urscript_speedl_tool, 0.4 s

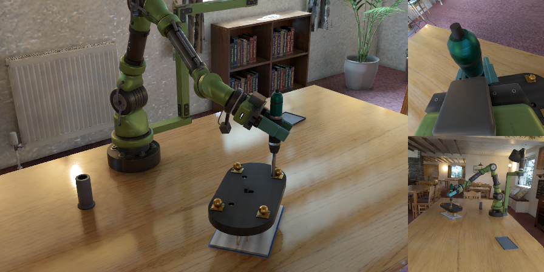R 188 482 1076, 85 45 -29, -32 0 -95, 35. Camera 718, -1 42 91, 100 2 0

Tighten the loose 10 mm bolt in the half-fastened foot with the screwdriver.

speedl(in_tool([0.000, 0.000, 0.000, 0.00, 0.00, 0.00]), a=5)
rq_move(255)
